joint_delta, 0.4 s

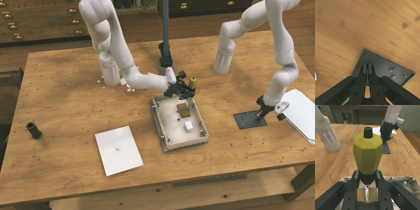R joints 6 37 -20 128 -95 44 -17, 346 54 173, -7 85 -51, 100 9 1, 33. L joints -7 39 9 113 -12 31 -4, 454 421 28, -3 -2 -100, 48 -88 0, 2. Camera 1148 -214 1131, -61 8 -79, 14 99 0

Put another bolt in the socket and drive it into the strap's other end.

R503500499500496497501491 L500501500500500500500498
